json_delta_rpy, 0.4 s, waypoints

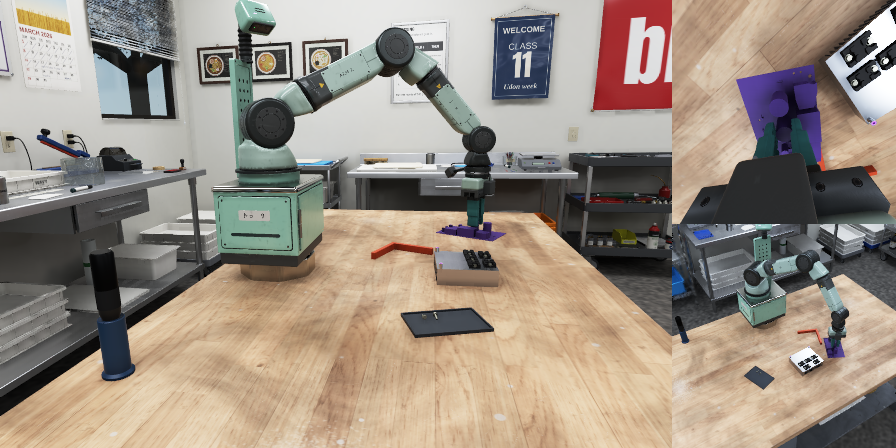R 514 197 103, 1 0 -100, -47 -88 -1, 21. Camera 391 -1065 372, -21 95 -22, 98 21 -2

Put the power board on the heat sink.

{"arm": {"position": {"x": -29.6, "y": -96.8, "z": 15.3}, "rotation": {"roll": -0.2, "pitch": 0.3, "yaw": -32.1}, "grip": 0.00}}
